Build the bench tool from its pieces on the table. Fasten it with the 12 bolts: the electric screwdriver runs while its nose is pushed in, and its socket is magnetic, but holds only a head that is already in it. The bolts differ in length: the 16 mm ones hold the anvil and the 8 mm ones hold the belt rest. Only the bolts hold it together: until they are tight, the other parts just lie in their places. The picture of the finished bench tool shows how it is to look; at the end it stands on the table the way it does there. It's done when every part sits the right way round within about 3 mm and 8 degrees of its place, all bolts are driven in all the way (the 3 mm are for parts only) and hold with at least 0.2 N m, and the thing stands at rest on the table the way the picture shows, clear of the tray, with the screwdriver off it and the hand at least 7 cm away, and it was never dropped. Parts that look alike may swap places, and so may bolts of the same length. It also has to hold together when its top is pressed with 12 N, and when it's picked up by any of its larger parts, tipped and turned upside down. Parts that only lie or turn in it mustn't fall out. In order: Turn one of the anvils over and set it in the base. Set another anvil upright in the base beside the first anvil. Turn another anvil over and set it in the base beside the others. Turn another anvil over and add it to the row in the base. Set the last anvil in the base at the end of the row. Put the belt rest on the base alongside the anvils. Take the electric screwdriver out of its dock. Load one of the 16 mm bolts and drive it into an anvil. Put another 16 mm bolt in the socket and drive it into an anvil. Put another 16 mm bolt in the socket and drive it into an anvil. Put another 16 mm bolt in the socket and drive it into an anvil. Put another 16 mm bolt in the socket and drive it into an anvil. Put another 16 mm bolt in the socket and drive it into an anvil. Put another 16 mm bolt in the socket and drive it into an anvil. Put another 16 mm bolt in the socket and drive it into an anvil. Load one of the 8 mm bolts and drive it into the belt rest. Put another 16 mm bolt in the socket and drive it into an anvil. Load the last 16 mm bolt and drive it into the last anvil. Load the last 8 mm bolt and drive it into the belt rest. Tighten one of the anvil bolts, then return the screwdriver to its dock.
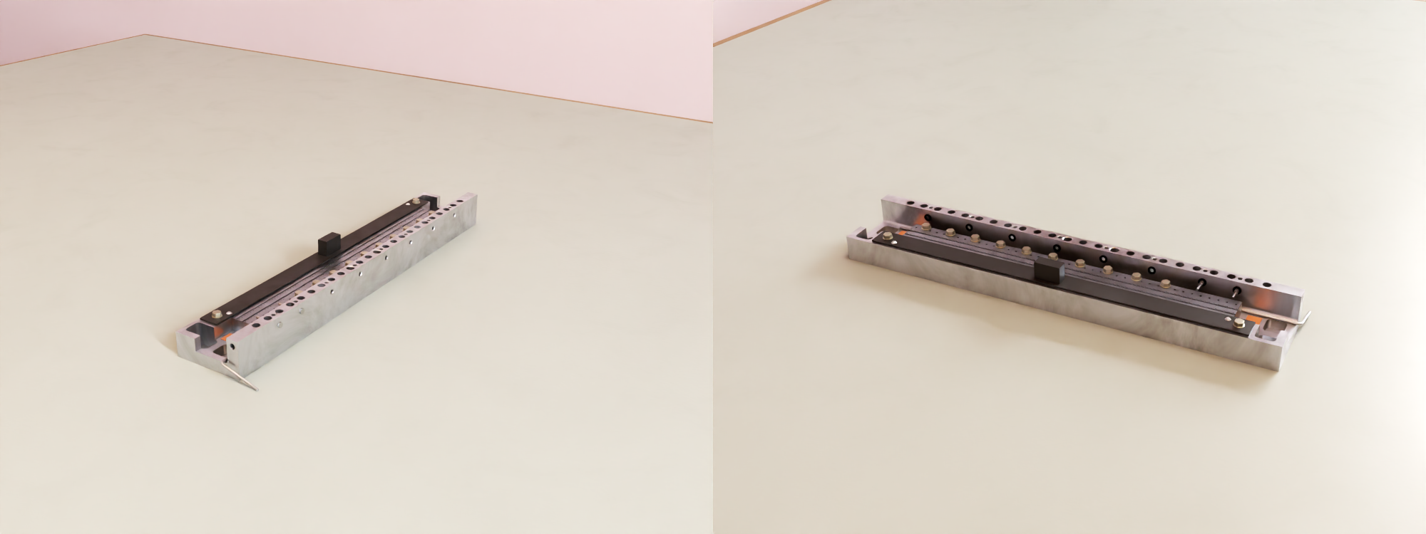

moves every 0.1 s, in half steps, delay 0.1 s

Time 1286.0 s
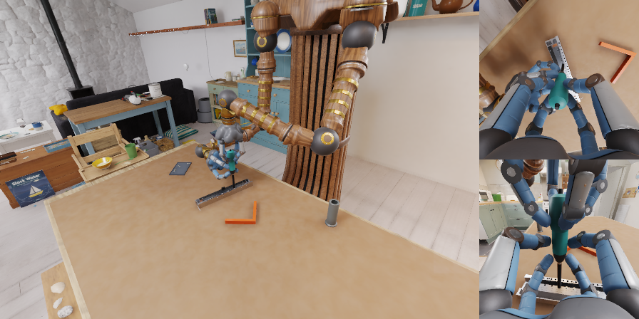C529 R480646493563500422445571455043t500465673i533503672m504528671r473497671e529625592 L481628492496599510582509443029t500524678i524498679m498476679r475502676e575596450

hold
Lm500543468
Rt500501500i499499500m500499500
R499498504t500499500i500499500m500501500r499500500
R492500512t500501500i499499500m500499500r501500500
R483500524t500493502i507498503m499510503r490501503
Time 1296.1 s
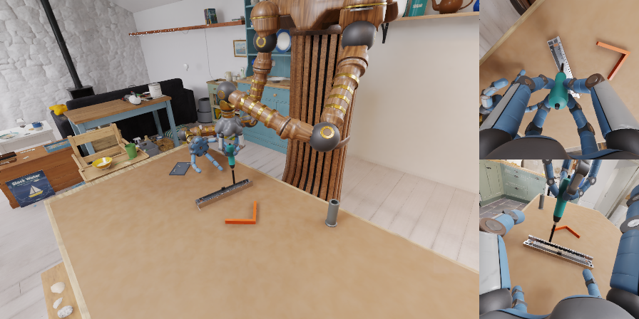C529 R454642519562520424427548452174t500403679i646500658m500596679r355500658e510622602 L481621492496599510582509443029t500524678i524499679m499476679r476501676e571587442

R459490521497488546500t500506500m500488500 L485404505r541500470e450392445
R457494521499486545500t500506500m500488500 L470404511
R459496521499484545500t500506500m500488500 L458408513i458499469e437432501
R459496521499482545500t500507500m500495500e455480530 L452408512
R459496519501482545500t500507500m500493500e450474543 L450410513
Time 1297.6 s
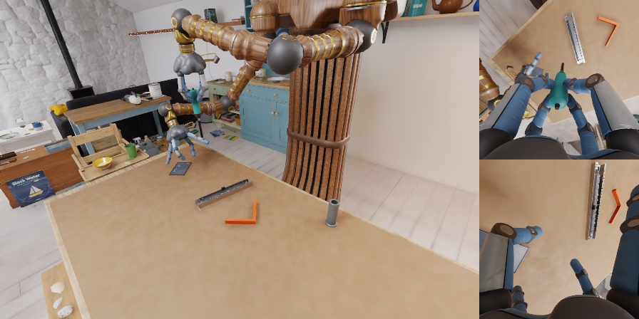C529 R416647537534585460472468409085t500445679i646500658m500549679r355500658e476602628 L447556500497599510582508443029t500524677i524499679m499476679r476501676e534516438

R461510518511466532500t500513492m500488487 L498486500
R461508518513464530500t500512488m500489486
R461508518514464528500t500511487m500489489
R459508521514464528500t500512491m500489495
R461510518516462525500m500489499
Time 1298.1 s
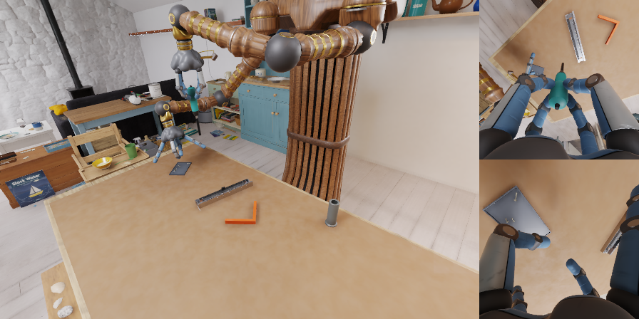C529 R404651542519596479513476404048t500465665i646500658m500533664r355500658e466594631 L446554500496599510582509443029t500524677i524499679m499476679r476501676e533514439

R461512518518462525500t500505499m500488500
R459512519517462523500t500503500m500490500
R461516520519464521500t500503500m500493499e464464495 Lr542500469
R467526519518466519500t500504500m500494499
R478536513513474514500t500504500m500495500
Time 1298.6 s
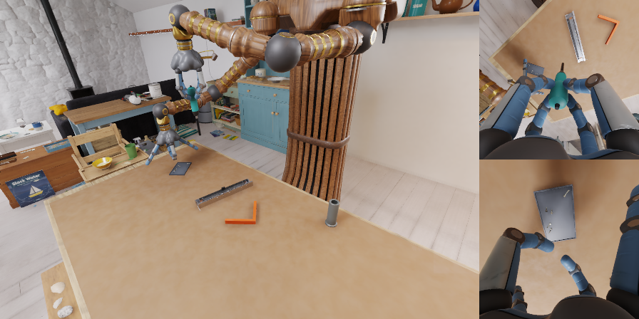C529 R392656549503600499550498413025t500474663i646500658m500518663r355500658e456585631 L446554500496599510582509443029t500524677i524499679m499476679r476501676e533514439

R491544506508486509500t500509500m500495500
R497544503t500509500m500499500 L504496501
R502536500t500504497i499500501m500493495r501500500
R502522500t500509492i496500504m500482487r504500503
R504508499t500514488i492500507m500475480r507500506
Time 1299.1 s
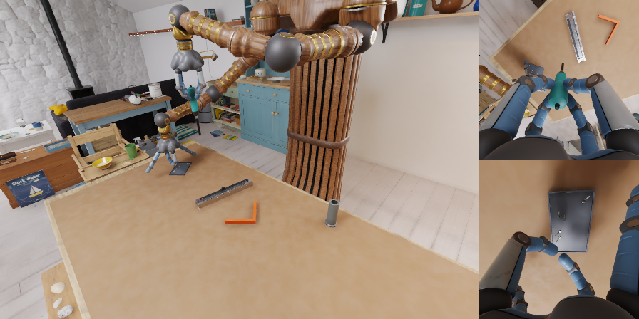C529 R388667550498600504558505419007t500484661i646500658m500511661r357500660e456585629 L446554501496599510582509443029t500524677i524499679m499476679r476501676e533514439

Rt500514490i491500507m500479482r507500505
Rt500510493i492500507m500486487r506500504
Rt500508495i492500506m500488489r505500503 Lt499469480r542499469
Rt500505497i492500505m500491493r501500501
Ri492500505m500492494r498500499
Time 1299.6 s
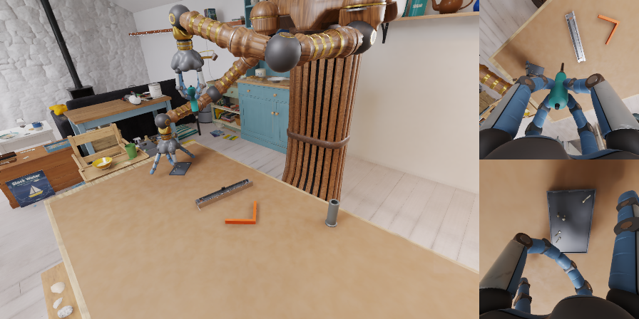C529 R389668550497600504558505418000t500489658i633500668m500503657r373500673e456585628 L446554501496599510582509443029t500524677i524499679m499475679r476501676e533514439

Rt500504498i494500504m500494495
Rt500503498i493500504m500496496
Rt500502499m500497497
Rt500499504i516500488m500509506r487500490
Ri519500487
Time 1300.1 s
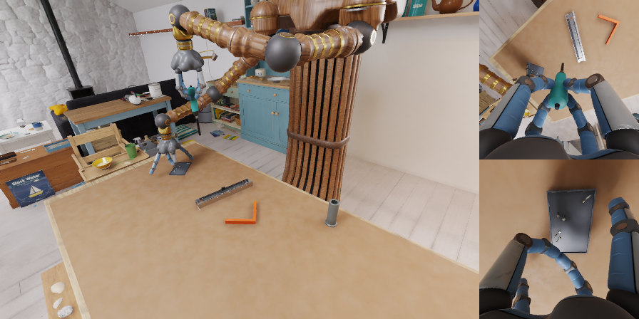C529 R389668550497600504558505418000t500488659i623500674m500504657r370500671e456585628 L446554501496599510582509443029t500524677i524499679m499475679r476501676e533514439

Rt500500503
Ri510500492r492500493
hold
hold
hold
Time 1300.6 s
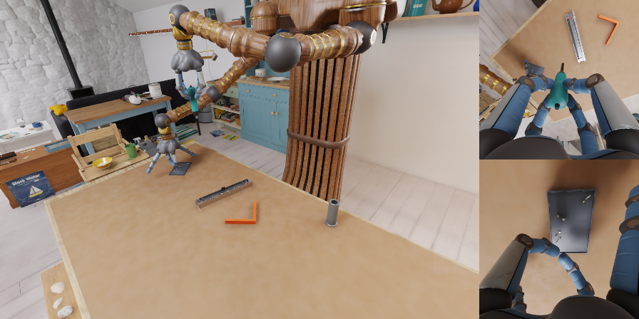C529 R388668550497600504558505418005t500488663i645500658m500512663r355500658e456585628 L446554501496599510582509443029t500524677i524499679m499475679r476501676e533514439

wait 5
Lr542500468
hold
hold
Lt499469480
Lt499469480i459500470
Lt499469480
Lt499469480
Lt499469480
Lt499469480
Lt499469480
Lt499469480
Lt499469480r542499468
Lt499469480
Lt499469480
Lt499469480
Lt499470480i459499470
Lt499470480
Lt499470480
Lt499470480
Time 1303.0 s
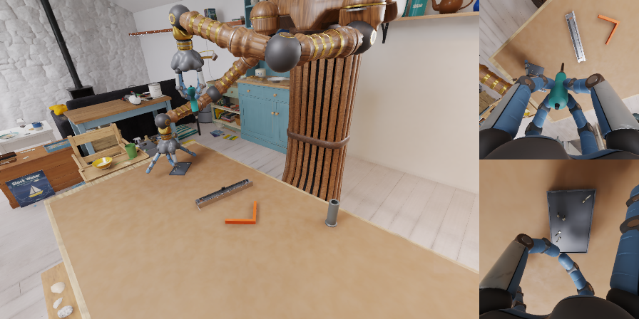C529 R388668550497600504558505418005t500488663i646500658m500512663r354500658e456585628 L446554501496599510582509443029t500524677i524499679m499475679r476501676e533514439

Lt499470480
Lt499470480
Lt499470480
R502504502500496502500 Lt499470480
R501522504502492502500 Lt499470480
R501532504503488503500 Lt499470480
R501532504503488503500 Lt499470480
R503528503503492503500 Lt499470480
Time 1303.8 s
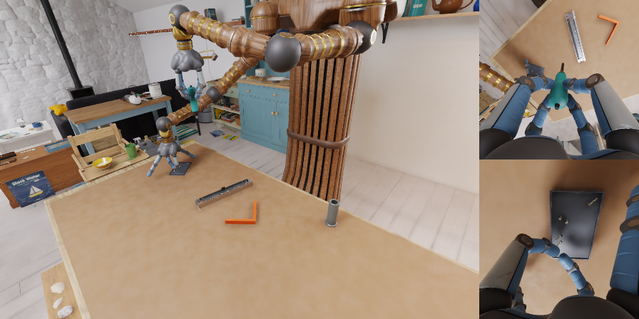C529 R388673550495600505563507423005t500488663i646500658m500512663r354500658e456586628 L446554501496599510582509443029t500524677i524499679m499475679r476501676e533514439

R504524501502496502500 Lt499470480
R504518499 Lt499470480
R502512500 Lt499470480
R502508502 Lt499470480
R502506502e494496493 Lt499470480
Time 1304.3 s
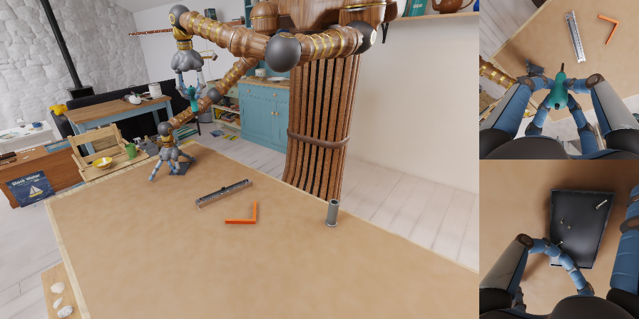C529 R388679551495600506565508424005t500488663i646500658m500512663r354500658e457587626 L446554501496599510582509443029t500524677i524499679m499475679r476501676e533514439

Lt499470480r543500467
R502502500 Lt499470480
Lt499470480
Rt500504501m500496501 Lt499470480
R502500502 Lt499470480
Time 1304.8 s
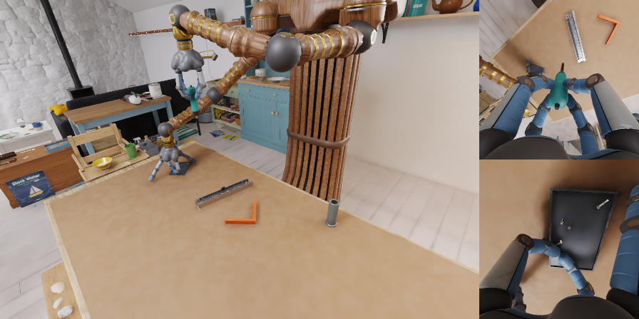C529 R388680551495600506565508424003t500489663i646500658m500511662r354500658e457587626 L446554501496599510582509443029t500524677i524499679m499476679r476501676e533514439

Rt500505500m500497501 Lt499470480
Rt500501499m500499500 Lt499470480
Rt500502498i497500503m500497498r505500504 Lt499470480
Ri494500505r507500506 Lt499470480
Ri492500506r508500506 Lt499470480
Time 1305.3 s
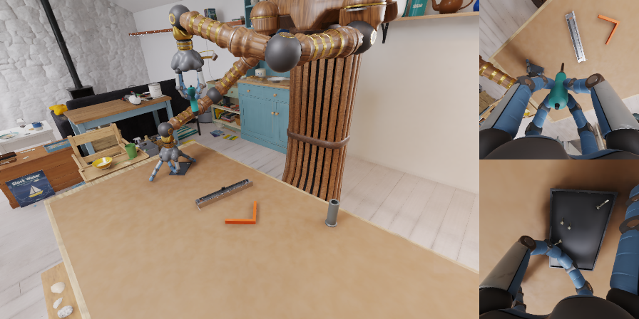C529 R388680551495600506565508424000t500492663i645500659m500508662r357500660e457587626 L446554501496599510582509443029t500524677i524499679m499476679r476501676e533514439

Ri493500506r508500506 Lt499470480
Ri492500506r508500506 Lt499470480m498542470
Ri492500505r508500505 Lt499470480
Ri497500502r508500505 Lt499470480
Ri495500503 Lt499470480m499542470
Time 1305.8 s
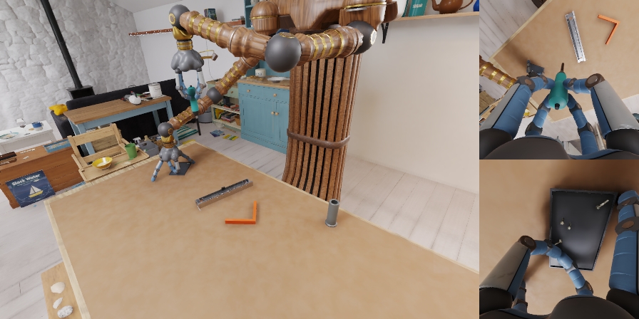C529 R388680551495600506565508424000t500492663i634500667m500508662r366500667e457587626 L446554501496599510582509443029t500524677i524499679m499476679r476501676e533514439

Ri493500504r507500504 Lt499470480
R504496501i494500504 Lt499470480
R502494502i493500504 Lt499470480
R502494500i494500504m500497498 Lt499470480
Rr504500503 Lt499470480
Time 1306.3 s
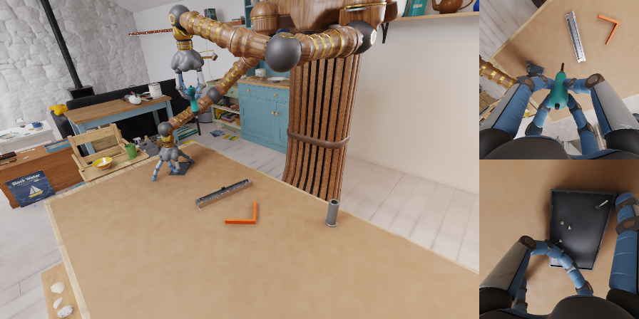C529 R388679551494600506565508424000t500493662i631500669m500508662r370500669e457587626 L446554501496599510582509443029t500524677i524499679m499476679r476501676e533514439

Lt499470480
Lt499470480
Lt499470480
Lt499470480
Rm500497497 Lt499470480
Rm500497498r502500501 Lt499470480
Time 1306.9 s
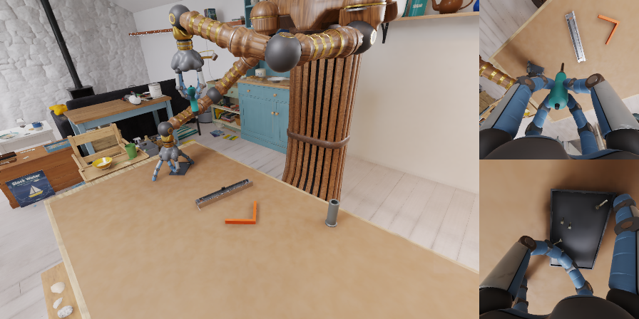C529 R388679551495600506565508424000t500493662i629500670m500507662r371500670e457587626 L446554501496599510582509443029t500524677i524499679m499476679r476501676e533514439

R502494500t500501500i499500500m500498498r501500500 Lt499470480r543499466
R502490500i501500499r498500499 Lt499470480i459500471
R502488502t500500501i504500497m500499499r495500497 Lt499470480
R502484502i506500496r494500496 Lt499470480
R502482502i506500496r495500496 Lt499470480
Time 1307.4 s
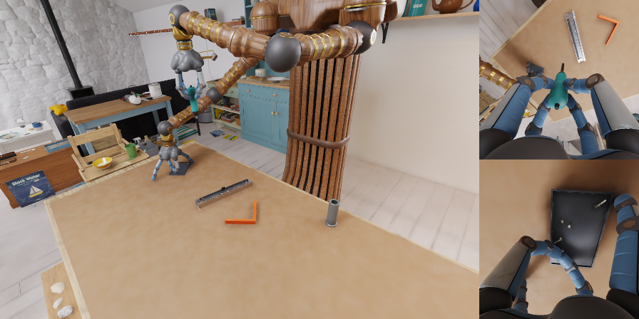C529 R388677551495600506565508424000t500493663i631500669m500508662r369500669e456586626 L446554501496599510582509443029t500524677i524499679m499475679r476501676e533514439

R504484499i505500497r495500497 Lt499470480
R504484499t500500499i504500497m500499499r496500497 Lt499470480
R504480499i503500498r497500498 Lt499470480
R502474500i503500498m500499500 Lt499470480
R502470500r498500498 Lt499470480
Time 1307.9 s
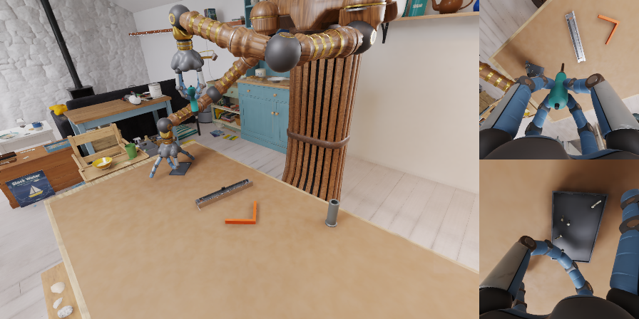C529 R388673551494600506565508424000t500493662i638500664m500508662r362500664e456585628 L446554501496599510582509443029t500524677i524499679m499475679r476501676e533514439

R502470502 Lt499470480
R502474502r498500499 Lt499470480
R502484502 Lt499470480
Ri501500499 Lt499470480
Rr500500499 Lt499470480
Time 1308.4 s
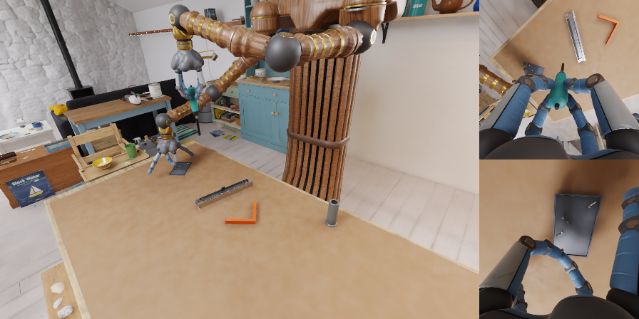C529 R388667551494600506565508424000t500493662i639500663m500507662r359500662e455584629 L446554501496599510582509443029t500524677i524499679m499475679r476501676e533514439

Rr498500498 Lt499470480
Rr499500499 Lt499470480
R504496499 Lt499470480
Rr501500501 Lt499470480
Lt499470480
Lt499470480
Lt499470480
Lt499470480
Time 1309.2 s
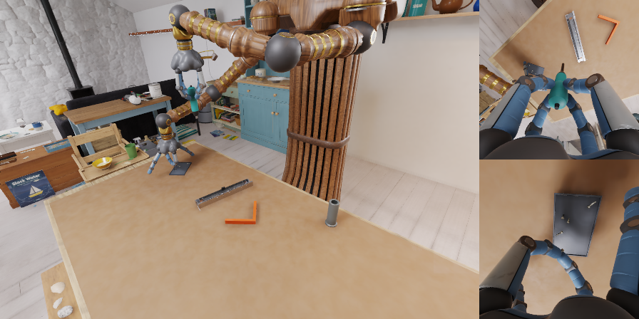C529 R388667551495600506565508424000t500493662i640500662m500507662r359500662e455584629 L446554501496599510582509443029t500524677i524499679m499475679r476501676e533514439

Lt499470480
Lt499470480
Lt499470480
Lt499470480
Lt499470480
Lt499470480i459499471
Lt499470480
Lt499470480
Lt499470480
Lt499470480
Lt499470480
Lt499470480
Lt499470480
Lt499470480
R502488500 Lt499470480
R502476500 Lt499470480
R506460499495504497500 Lt499470480
R511448494490512492500 Lt499470480
R522450487482522483500e501500504 Lt499470480
